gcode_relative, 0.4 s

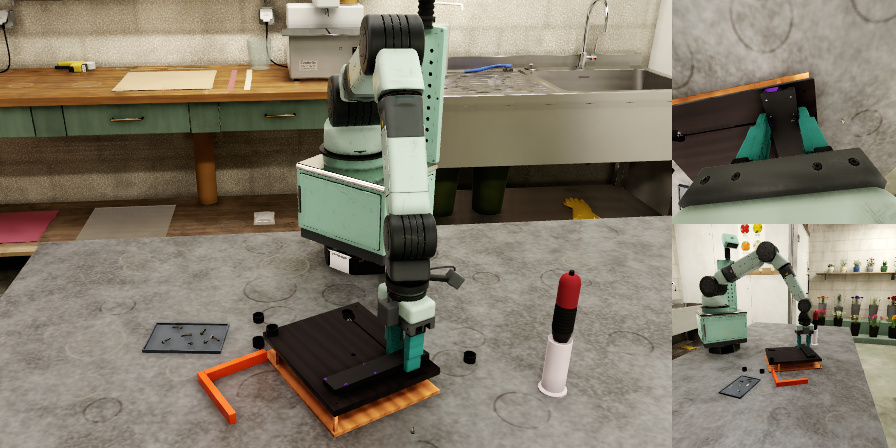R 360 352 66, -1 -1 -100, 35 94 -1, 40. Camera 1141 840 712, -71 -58 -40, -63 78 0

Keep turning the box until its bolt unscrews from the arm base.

G91 G1 X5.1 Y1.0 Z-1.0 A0.1 B0.0 C20.7 S30.6
